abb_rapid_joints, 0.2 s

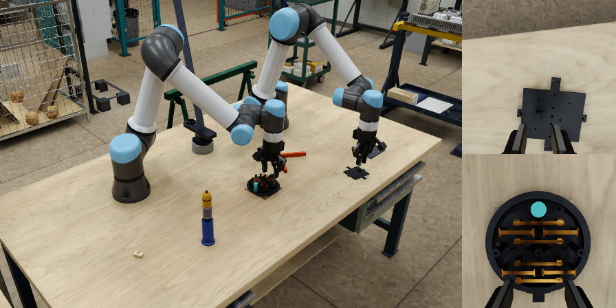R joints 38 19 111 129 90 129, 402 15 71, -1 -1 -100, -100 2 1, 53. L joints -8 18 114 132 90 -15, 599 363 67, -1 0 -100, -12 -99 0, 26. Camera 1393 -1133 1067, -62 59 -52, 68 73 0
T_ROB_R: MoveAbsJ [38.0,19.3,110.6,129.1,90.4,129.3], vmax, fine, tool0;
T_ROB_R: g_MoveTo 52.9;
T_ROB_L: MoveAbsJ [-8.5,18.1,113.5,131.5,89.8,-15.2], vmax, fine, tool0;
T_ROB_L: g_MoveTo 26.0;

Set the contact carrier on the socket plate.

T_ROB_L: MoveAbsJ [-8.7,19.9,114.6,134.5,89.8,-15.4], vmax, fine, tool0;
